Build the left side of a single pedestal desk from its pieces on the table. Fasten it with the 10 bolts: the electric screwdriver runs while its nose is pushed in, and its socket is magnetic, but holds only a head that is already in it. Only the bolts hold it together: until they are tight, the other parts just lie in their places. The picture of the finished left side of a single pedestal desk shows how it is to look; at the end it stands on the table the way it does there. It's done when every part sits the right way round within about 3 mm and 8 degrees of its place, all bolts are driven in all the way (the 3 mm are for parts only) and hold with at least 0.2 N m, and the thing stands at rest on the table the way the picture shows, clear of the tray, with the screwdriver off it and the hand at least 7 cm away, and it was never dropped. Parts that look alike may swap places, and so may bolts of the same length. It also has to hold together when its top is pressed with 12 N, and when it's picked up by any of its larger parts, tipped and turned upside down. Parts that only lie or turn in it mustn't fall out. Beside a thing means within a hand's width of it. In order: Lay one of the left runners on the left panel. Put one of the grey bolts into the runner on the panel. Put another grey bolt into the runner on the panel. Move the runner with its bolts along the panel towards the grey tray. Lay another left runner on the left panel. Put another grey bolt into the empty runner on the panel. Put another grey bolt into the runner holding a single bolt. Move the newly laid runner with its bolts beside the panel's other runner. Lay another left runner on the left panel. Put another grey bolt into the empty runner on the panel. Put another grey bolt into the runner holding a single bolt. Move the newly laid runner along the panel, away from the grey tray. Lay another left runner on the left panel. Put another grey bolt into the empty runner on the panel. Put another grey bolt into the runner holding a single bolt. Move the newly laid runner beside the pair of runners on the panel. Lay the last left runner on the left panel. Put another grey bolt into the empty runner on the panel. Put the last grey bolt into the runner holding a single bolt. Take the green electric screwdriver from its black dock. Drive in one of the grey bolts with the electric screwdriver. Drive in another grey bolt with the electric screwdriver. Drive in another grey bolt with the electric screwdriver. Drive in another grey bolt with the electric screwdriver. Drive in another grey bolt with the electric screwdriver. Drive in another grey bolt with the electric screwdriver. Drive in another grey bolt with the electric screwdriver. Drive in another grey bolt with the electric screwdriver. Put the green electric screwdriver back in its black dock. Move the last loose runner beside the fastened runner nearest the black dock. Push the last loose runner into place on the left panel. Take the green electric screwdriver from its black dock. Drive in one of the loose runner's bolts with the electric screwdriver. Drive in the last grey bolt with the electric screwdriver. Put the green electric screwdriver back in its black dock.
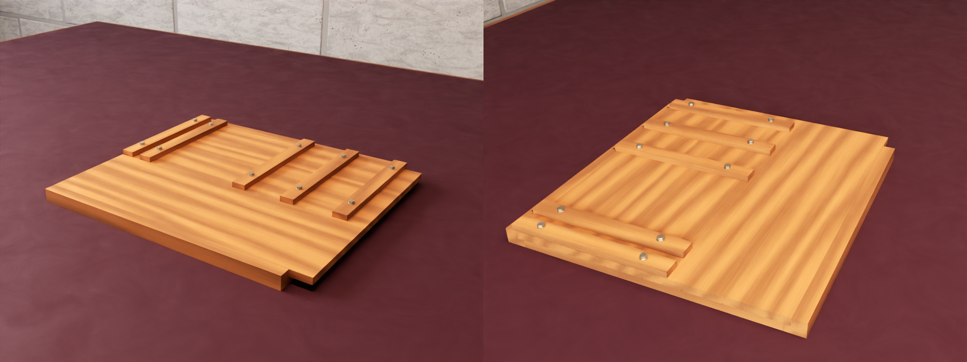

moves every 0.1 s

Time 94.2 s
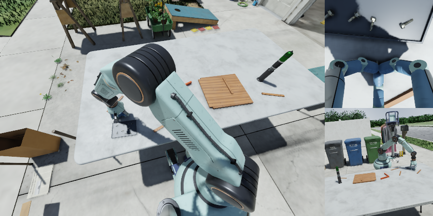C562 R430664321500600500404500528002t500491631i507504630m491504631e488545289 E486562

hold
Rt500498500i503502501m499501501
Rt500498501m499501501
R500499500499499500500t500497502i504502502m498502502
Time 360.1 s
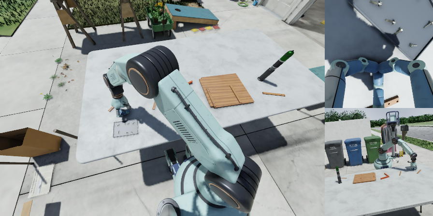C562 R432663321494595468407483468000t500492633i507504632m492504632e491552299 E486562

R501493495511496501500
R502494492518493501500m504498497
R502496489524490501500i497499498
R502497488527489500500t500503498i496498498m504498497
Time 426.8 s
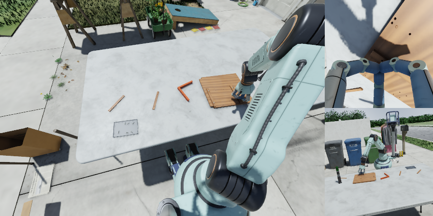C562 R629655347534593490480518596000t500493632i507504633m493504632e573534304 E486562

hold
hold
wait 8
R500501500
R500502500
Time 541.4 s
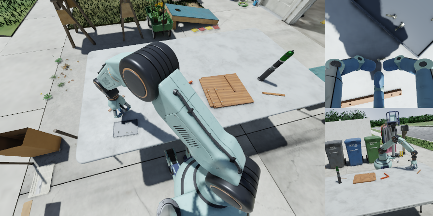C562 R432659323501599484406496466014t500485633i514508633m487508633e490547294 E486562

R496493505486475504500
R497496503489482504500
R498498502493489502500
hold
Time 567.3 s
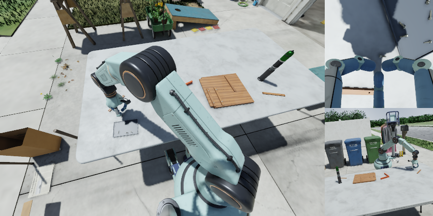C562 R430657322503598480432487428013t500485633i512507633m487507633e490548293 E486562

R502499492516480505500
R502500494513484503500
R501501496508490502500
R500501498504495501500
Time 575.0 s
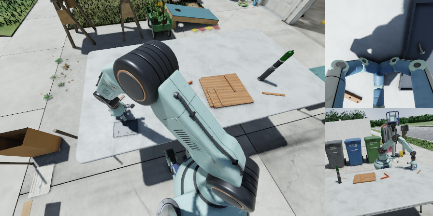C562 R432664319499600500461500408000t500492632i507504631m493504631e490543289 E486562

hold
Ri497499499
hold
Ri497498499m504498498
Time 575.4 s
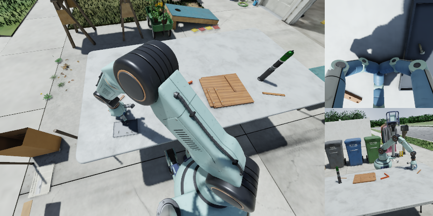C562 R432665319499600500461500408000t500492631i507504631m493504632e490543289 E486562

Rt500503498i496498498m505498497
Ri495497497m505497496
Rt500504498m506497496
hold
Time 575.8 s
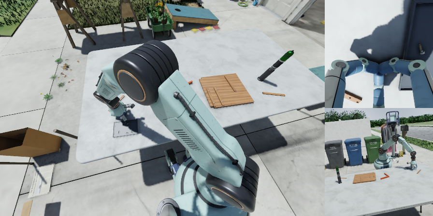C562 R432665319499600500461500408000t500492631i507504631m493504632e490543289 E486562

hold
Ri496498498
R500499500t500503498i497498498m505497496
R500497500
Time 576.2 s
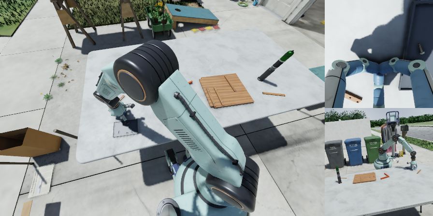C562 R432664319499600500461500408000t500493631i507503631m493504632e490543289 E486562

R502494501500496500500t500502499i497499499m504497497
R507491502500490500500i498499499m504498497
R514490505500481500500
R520491507500472500500
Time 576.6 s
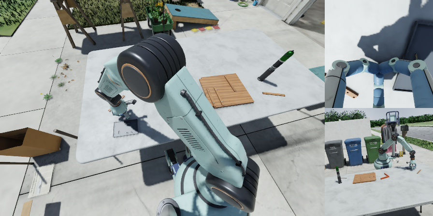C562 R437661321499600500482500402000t500493631i506503631m493504632e493540289 E486562

R523493507500468500500t500501499i498500500
R523495508501468500500m503498497
R518500507501473499500i499500500
R512505505500482499500
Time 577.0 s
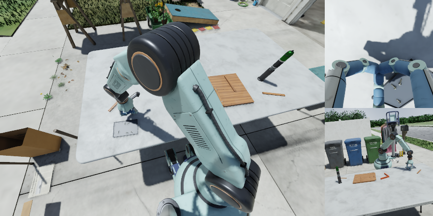C562 R445660324500600500525500403000t500493631i506503631m493504632e498536290 E486562

R506508502500490500500
R503511501
R500510500
R500507500
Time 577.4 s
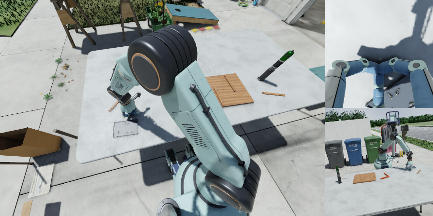C562 R446664324499600500531500405000t500493631i506503631m493504632e498538291 E486562

hold
R500501501
hold
hold
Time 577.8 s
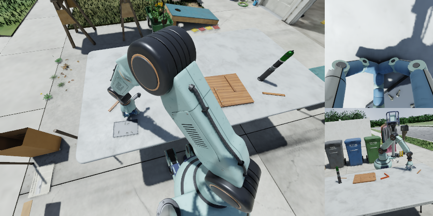C562 R447664324499600500531500405000t500493631i506503631m493504632e497539292 E486562

hold
hold
hold
hold
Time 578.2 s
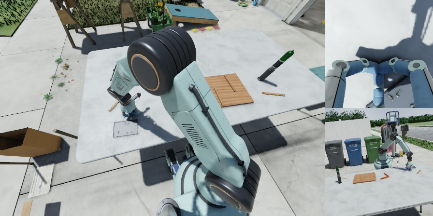C562 R447664324499600500531500405000t500493631i506503631m493504632e497538292 E486562

hold
hold
hold
hold
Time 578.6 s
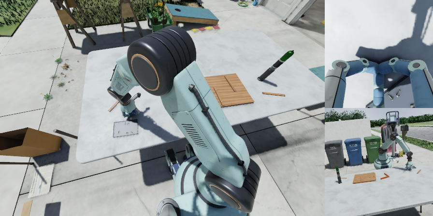C562 R446664324499600500531500405000t500493631i506503631m493504632e497538292 E486562

Rm504497496
hold
hold
Ri499501501
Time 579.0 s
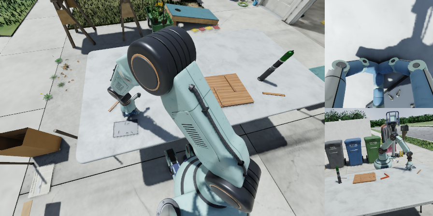C562 R446664324499600500530500405000t500493631i506503631m493503632e497538292 E486562

hold
Ri498499499
hold
hold
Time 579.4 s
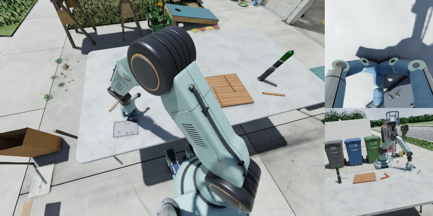C562 R446664324499600500530500405000t500493631i506503631m493503632e497538292 E486562

Rm504498497
hold
hold
hold
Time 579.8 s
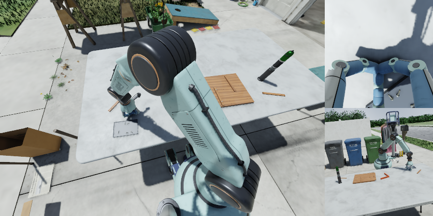C562 R446664324499600500530500405000t500493631i506503631m493503632e497538292 E486562

hold
hold
hold
hold
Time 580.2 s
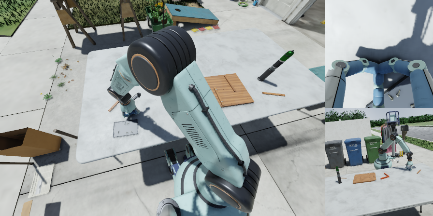C562 R446664324499600500530500405000t500493631i506503631m493503632e497538292 E486562

hold
Rm504499497
hold
hold
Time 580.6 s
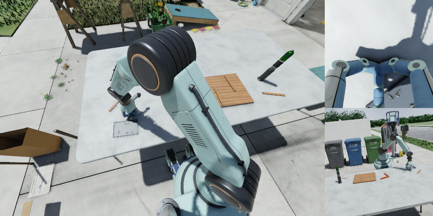C562 R446664324499600500530500405000t500493631i506503631m493504632e497538292 E486562

Rm503498497
Ri498499498
hold
hold
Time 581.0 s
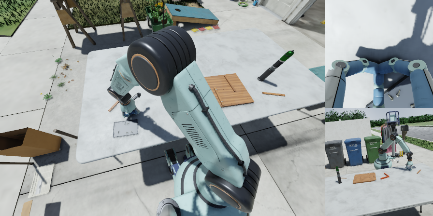C562 R446664324499600500530500405000t500493631i506503630m493504632e497538292 E486562

Ri498499499
hold
Rt500502499
Rt500501499i499500499m502499499
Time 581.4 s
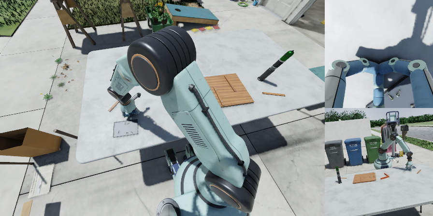C562 R446664324499600500530500405000t500493631i506503630m493504632e497538292 E486562

Rt500499500i501500500m499500500
Rt500497500i502501500m498501500
Rt500498500
hold
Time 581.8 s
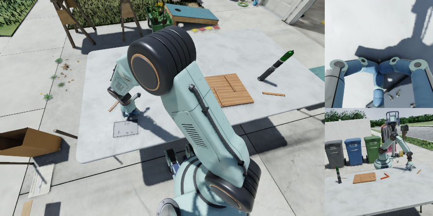C562 R446664324499600500530500405002t500491631i508504630m491504632e497538292 E486562

Rt500499500i501501500m499501500
R500499500t500496501i503502501m497502500
R500497500t500497502i502502502m498501501
R499495500498507499500t500496501i503502502m497502501
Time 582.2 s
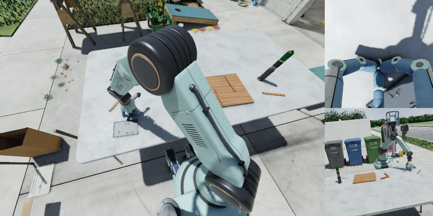C562 R446663324500600500529500404008t500488632i510506632m489506632e497538291 E486562

R499492501495517499500
R498491503493526498500i502501500
R497493503491533496500
R496496503490537494500i501501500
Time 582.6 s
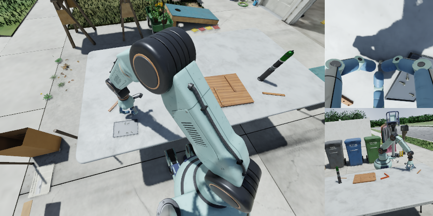C562 R445660325502599488486489402012t500486632i512507632m487507633e498540293 E486562

R497496504490537493500
R497495504490538492500
R497496503490537490500
R497497503492531491500
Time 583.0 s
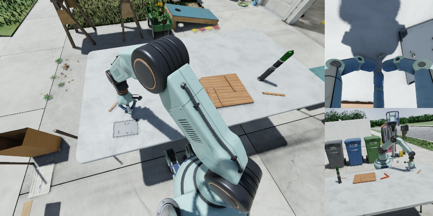C562 R444658326504596473434482427013t500485632i512507632m487507633e496546298 E486562

R498498503494524492500
R499498501496515495500
R500499500498506498500
hold
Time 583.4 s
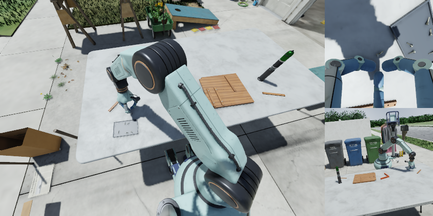C562 R444657327504594467420483442013t500485632i512507632m487507633e496549300 E486562

hold
hold
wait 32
R501503499500502500500
R504506496500504500500
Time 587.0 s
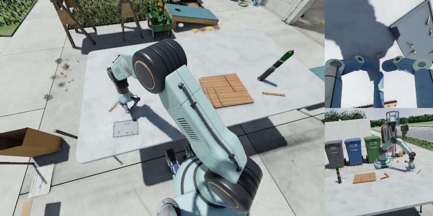C562 R444658326503594467419483443013t500485632i512507632m487507633e496549300 E486562

R506509493501506500500
R507512492501507500500
R505512494500506500500
R503509497
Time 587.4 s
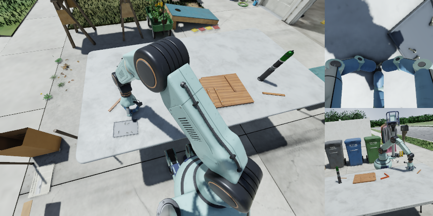C562 R447663323500595468415484451013t500485632i512507632m487507633e497547300 E486562

R501506499
hold
Rt500500501
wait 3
Rt500499501
hold
Rt500504501i496498501m504498501
Ri496498500
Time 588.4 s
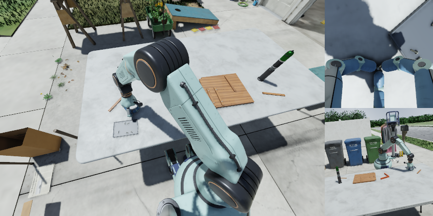C562 R447663323500595468415484451011t500487632i512507633m488507632e497548300 E486562

Rt500504500i496497500m504497500
Rt500505500i495497500m504497500
Rm504497500
Rt500499500i495497500m500499500
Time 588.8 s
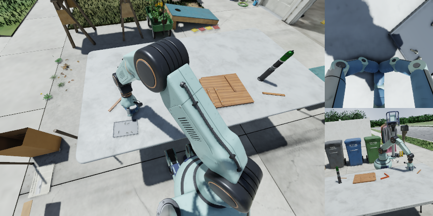C562 R447663323500595468415484451001t500491633i507504633m492505633e497548300 E486562

Rt500502498i498499498m503498497
Rt500504496i496498496m505497495
R500503500i497499497m505497496
hold
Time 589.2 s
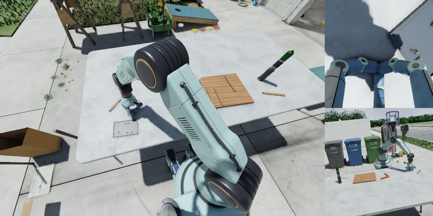C562 R447664323500595468415484451000t500491632i506503631m493505632e497548300 E486562

Rt500504498
hold
Ri498498500
hold
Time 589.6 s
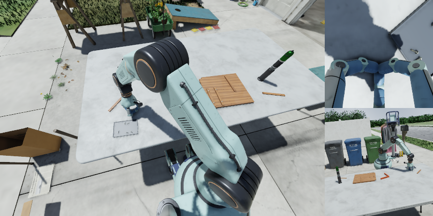C562 R447664323500595468415484451000t500491633i506504631m493505632e497548300 E486562

Rm505496497
Rt500504497
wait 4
Ri498499500m504496496
R500501499
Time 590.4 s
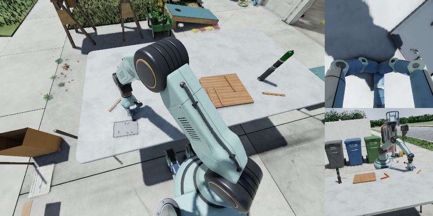C562 R447664323500595468415484451000t500491633i506503631m493504632e497548300 E486562

R500500499m504495496
R500499499i499499500m505496496
R500497499
R500494498503500500500t500505496
